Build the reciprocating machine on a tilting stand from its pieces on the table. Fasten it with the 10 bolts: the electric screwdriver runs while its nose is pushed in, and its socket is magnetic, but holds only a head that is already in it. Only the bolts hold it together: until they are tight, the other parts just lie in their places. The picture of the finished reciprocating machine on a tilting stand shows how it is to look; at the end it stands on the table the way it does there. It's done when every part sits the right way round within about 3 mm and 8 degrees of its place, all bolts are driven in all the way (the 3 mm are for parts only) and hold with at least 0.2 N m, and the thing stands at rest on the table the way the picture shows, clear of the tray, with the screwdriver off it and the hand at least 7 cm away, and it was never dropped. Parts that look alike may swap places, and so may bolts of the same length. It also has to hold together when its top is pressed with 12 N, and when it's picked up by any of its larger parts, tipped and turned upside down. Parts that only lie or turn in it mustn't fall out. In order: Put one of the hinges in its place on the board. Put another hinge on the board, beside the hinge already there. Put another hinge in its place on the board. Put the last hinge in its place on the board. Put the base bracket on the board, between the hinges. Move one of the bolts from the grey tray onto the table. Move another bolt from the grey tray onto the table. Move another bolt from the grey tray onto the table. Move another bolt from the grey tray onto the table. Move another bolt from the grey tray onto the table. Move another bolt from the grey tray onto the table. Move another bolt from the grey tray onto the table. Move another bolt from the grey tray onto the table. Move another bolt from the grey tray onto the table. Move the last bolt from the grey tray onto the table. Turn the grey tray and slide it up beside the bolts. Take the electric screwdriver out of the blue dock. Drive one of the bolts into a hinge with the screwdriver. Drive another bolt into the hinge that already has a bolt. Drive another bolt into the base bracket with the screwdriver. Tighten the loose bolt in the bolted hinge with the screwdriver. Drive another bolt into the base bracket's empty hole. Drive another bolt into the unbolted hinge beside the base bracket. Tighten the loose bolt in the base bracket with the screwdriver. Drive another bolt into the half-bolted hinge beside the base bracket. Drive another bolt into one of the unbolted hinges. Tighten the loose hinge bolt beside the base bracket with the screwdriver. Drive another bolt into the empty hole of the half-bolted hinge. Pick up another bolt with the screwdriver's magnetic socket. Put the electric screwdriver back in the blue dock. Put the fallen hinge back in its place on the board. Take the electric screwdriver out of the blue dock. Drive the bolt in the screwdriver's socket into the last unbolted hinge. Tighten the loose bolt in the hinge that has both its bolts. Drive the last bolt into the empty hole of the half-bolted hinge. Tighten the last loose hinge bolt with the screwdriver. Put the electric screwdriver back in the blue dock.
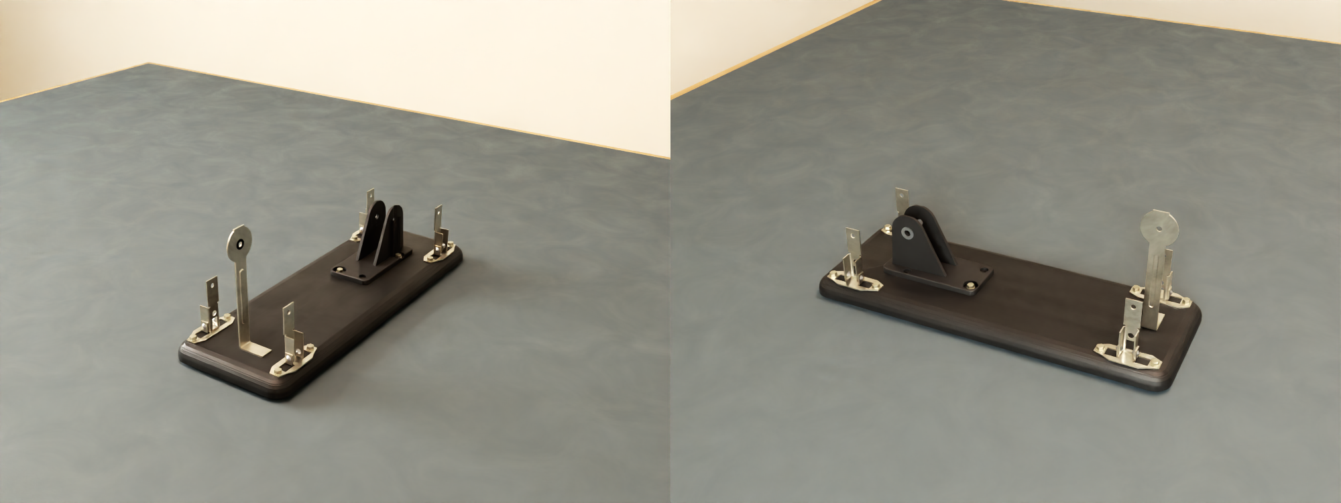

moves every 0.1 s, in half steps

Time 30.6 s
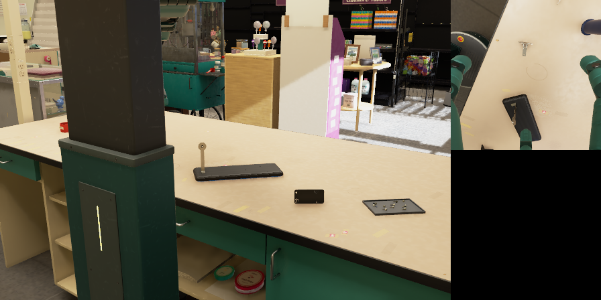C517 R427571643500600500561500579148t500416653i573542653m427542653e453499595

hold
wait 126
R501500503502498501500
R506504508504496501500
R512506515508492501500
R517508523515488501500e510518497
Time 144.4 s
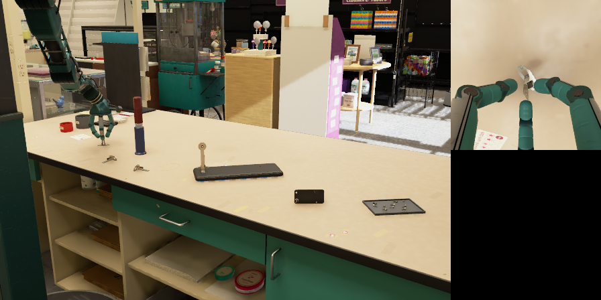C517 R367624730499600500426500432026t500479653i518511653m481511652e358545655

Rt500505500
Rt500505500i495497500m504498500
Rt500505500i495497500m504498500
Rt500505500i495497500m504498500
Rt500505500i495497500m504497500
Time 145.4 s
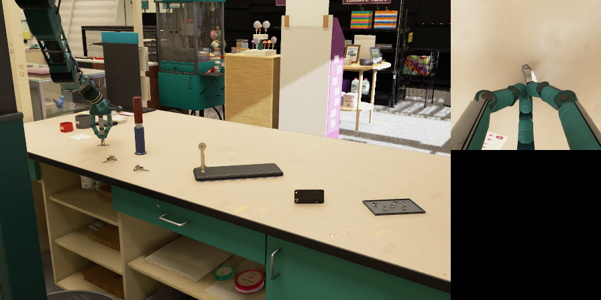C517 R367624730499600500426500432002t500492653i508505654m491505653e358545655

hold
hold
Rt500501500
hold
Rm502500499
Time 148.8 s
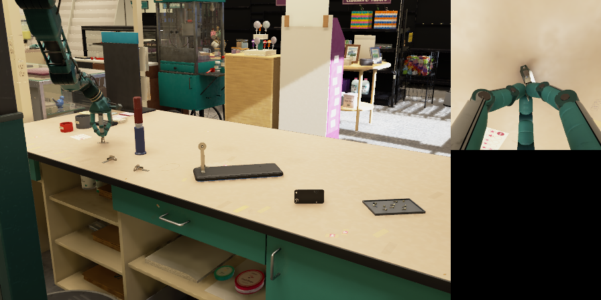C517 R367620730499600501426500432003t500491652i508504653m490505652e359546654

R500408500m502500499
R500394500m503500499
R501390498m502500499
R502388501m502500499
R502386501m502500499
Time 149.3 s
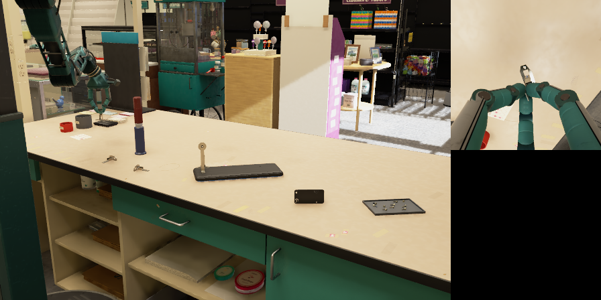C517 R367593730500600501427500432003t500491652i508504653m491505652e359547653

R502388501m502500499
R502390501m502500499
R505394498501504503500m502500499
R512402491504512506500m502500499
R519432483507522511500m502500499
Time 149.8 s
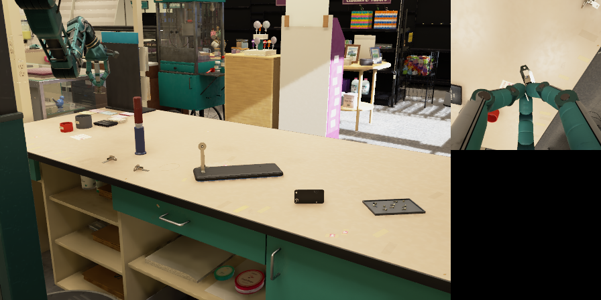C517 R368566729498600502425500434002t500491652i508504653m491505652e359541660

R523468476512528515500m502500499
R526494475513532517500m502500500
R526502475513532517500m502500500
R526500475513532517500m502500499
R525500473513532517500m502500499
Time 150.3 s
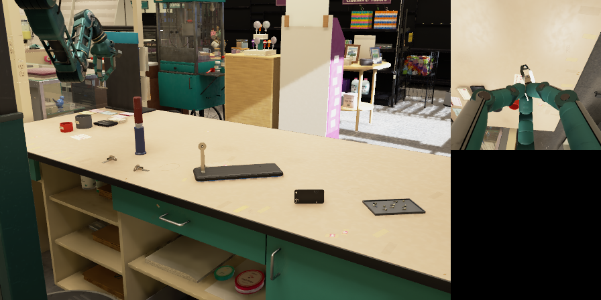C517 R374560723485597518409494459003t500491652i508504653m491505652e365545655

R525502473513532517500m502500499
R526502475513532517500m502500499
R526500475516532516500m502500499
R525500473519530513500m502500499
R525502473519530511500m502500499
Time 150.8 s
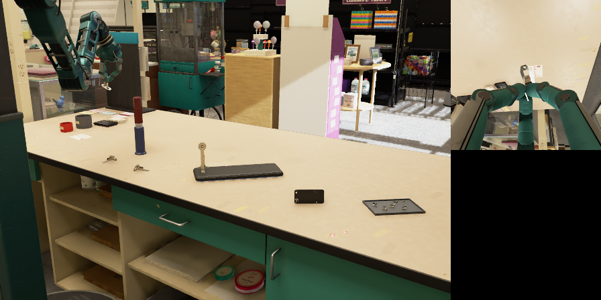C517 R381560716479590537403483485002t500491652i508504653m491505652e369551647

R523502472519530513500m502500499
R523502472519530513500m502500500
R524502475519530513500m502500500
R524502475519530513500m502500499
R524502475518530515500m502500499
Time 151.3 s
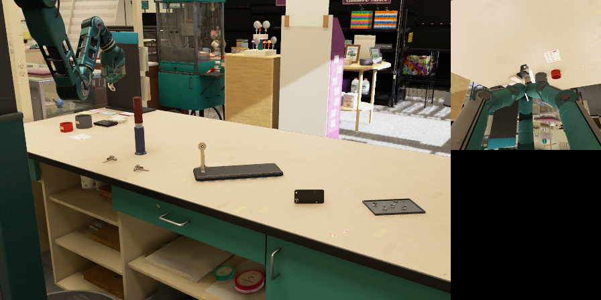C517 R387560710482579558404472509003t500491652i508504653m490506652e371558635

R524502475518532515500m502500499
R524502475518532515500m502500499
R522502474518530515500m502500499
R522500474518530515500m502500499
R522500474518530515500m502500499
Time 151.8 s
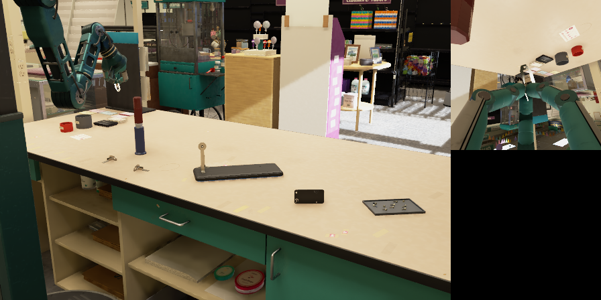C517 R394560704491566575415456529003t500491652i508504653m491505652e370563623

R524502475516532514500m502500499
R524502475516532516500m502500500
R521502476517532517500m502500500
R521502476517530517500m502500499
R523502476516532516500m502500499
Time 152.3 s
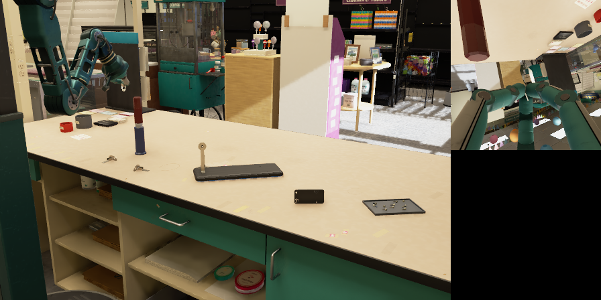C517 R400560697506553585434438543003t500491652i508504653m490506652e368565613

R523500476515532518500m502500499
R521500476515532518500m502500499
R521502476514532515500m502500499
R521502476514532515500m502500499
R523500476516532516500m502500499
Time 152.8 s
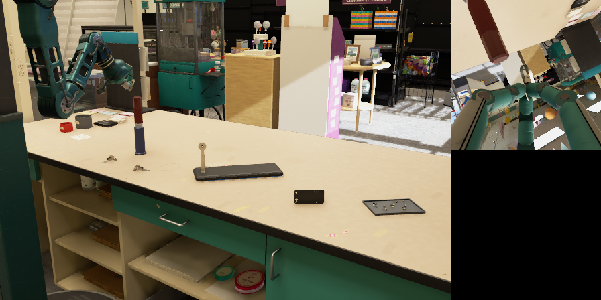C517 R407560691524544587459424550003t500491652i508504653m490505652e366566606

R523500476515532518500m502500499
R521500476513532517500m502500500
R521502478514532515500m502500500
R523502478514534515500m502500499
R523500478514534515500m502500499
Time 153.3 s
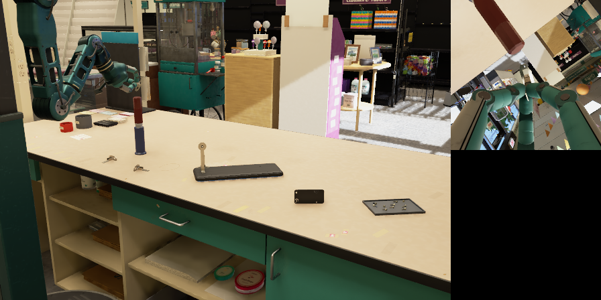C517 R414560685544538582487413547003t500491652i508504653m490506652e364566601

R521500478514532515500m502500499
R521500476514532515500m502500499
R523500476514534515500m502500499
R523500478514534514500m502500499
R523500478514534514500m502500499
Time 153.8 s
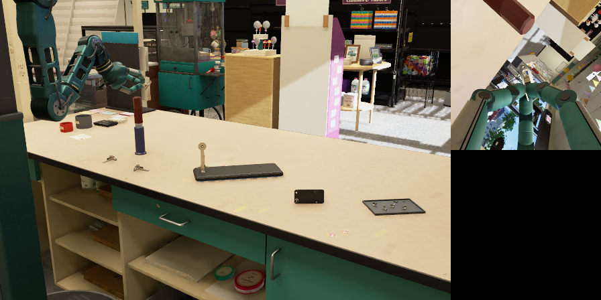C517 R420560678562535570513407535003t500491652i508504653m490506652e363566600

R523500478514532514500m502500499
R523500478516532514500m502500500
R523500478516534514500m502500500
R523500478515534512500
R523500478515534512500m502500499
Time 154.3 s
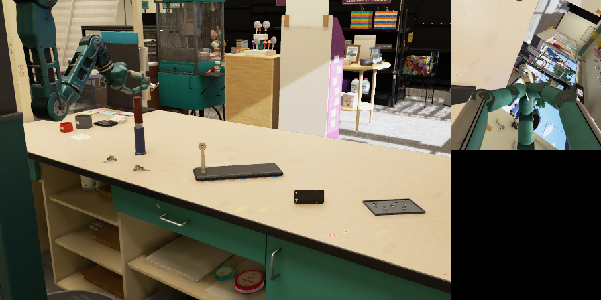C517 R427560672577535553533407515003t500491652i508504653m490506653e363566600

R523500476517532512500m502500499
R524500479517532512500m502500499
R524498479517534512500m502500499
R524498479517534512500m502500499
R523500476517532512500m502500499
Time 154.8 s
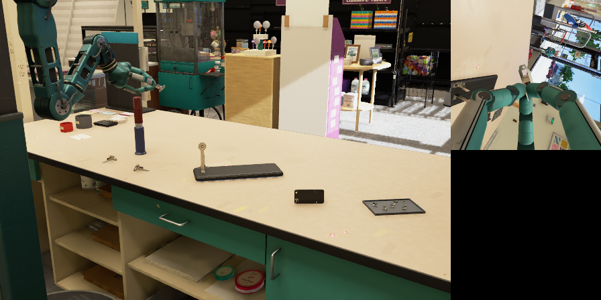C517 R434560665586538533544411488003t500491652i508504653m490506652e365566603

R523500478517532512500m502500499
R523498476518534510500m502500499
R523498476518534510500m502500499
R524500479518532510500m502500499
R524500479517532512500m502500499
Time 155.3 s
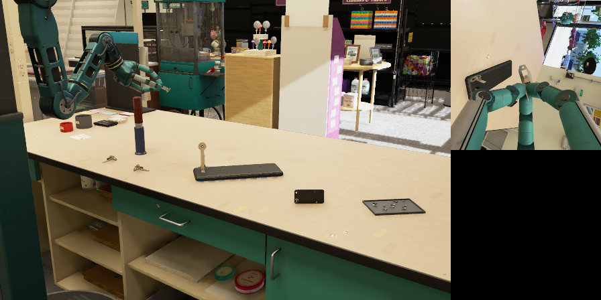C517 R440560659589544512545420461002t500491652i508504653m490505652e368566606

R525500477519532513500
R525498477519532511500m502500500
R525500477518532510500m502500500
R526498480518532510500
R524498479519532513500m502500499
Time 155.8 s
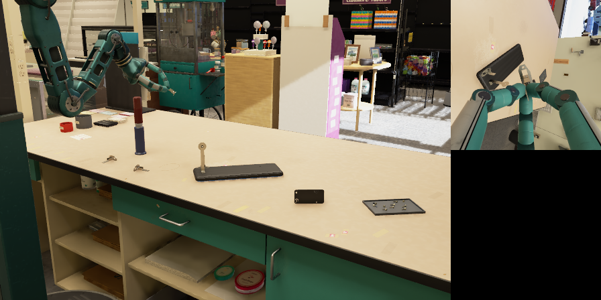C517 R447560652584553494538434436003t500491652i507504653m490506652e373565610

R525498477519532513500m502500499
R525498477517532512500m502500499
R526498475517532512500m502500499
R526498475519532513500m502500499
R528498476519532513500m502500499
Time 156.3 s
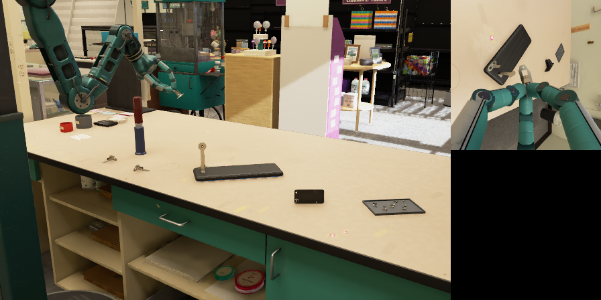C517 R453560645573565481522450416002t500491652i507504653m490505652e381563614

R527498478517532512500m502500499
R527498478517532512500m502500499
R519498483514524509500m502500499
R507498492
R501500498m502500500
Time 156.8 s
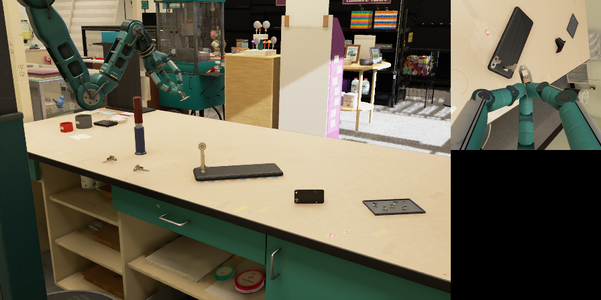C517 R459560640561575474506463407002t500491652i507504653m491505652e388561616

Rm502500500
hold
Rm502500499
Rm502500499
Rm502500499
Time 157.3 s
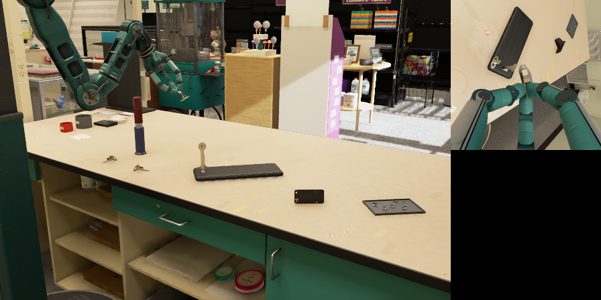C517 R459560640562574474506462408002t500491652i507504653m490505652e388561615

Rm502500499
R503500497503506503500m502500499
R515498488510518508500m502500499
R524498479515528512500m502500499
R528500474516532514500m502500499
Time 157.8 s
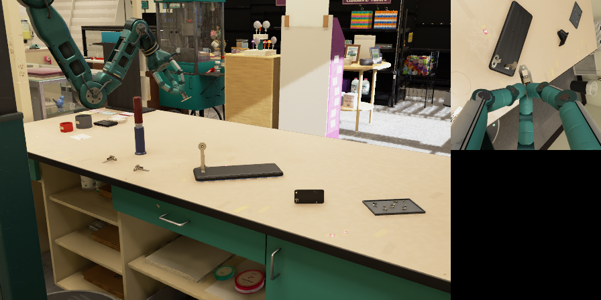C517 R461560638555579472497468405002t500491652i507504653m491505652e392559616

R530498475518532515500m502500499
R528498476518530515500m502500499
R526498475516530516500
R526498475516532516500
R528498476516532514500m502500500
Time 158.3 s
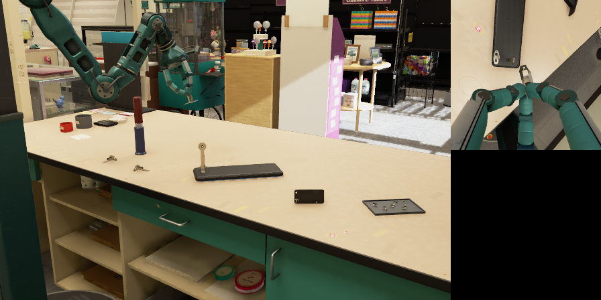C517 R468560631533590472473481406002t500491652i507504653m491505652e403554615

R528500476517532512500m502500500
R528500474519532511500
R527500471519530511500m502500499
R527498471519530511500m502500499
R526498473520532509500m502500499
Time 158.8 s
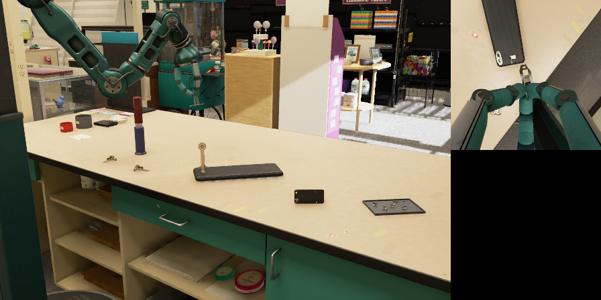C517 R475560624515597481448492415002t500491652i507504653m491505652e412550610

R526498473520532509500m502500499
R525500473520530509500m502500499
R525508473520530509500m502500499
R524532475518530510500t500502499m502500499
R520560479514524507500m502500499
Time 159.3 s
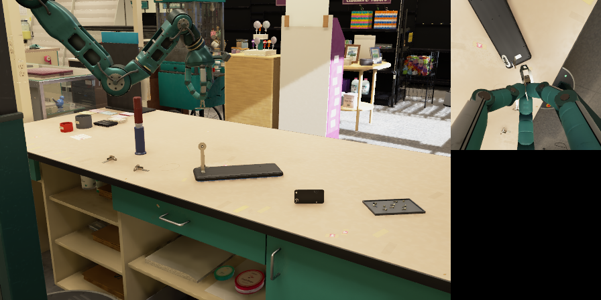C517 R482563618502600497426499433002t500491652i507504653m491505652e416547603

R512588489509512503500m502500499
R505604498
R500610500
R498612499499500497500
R498612499
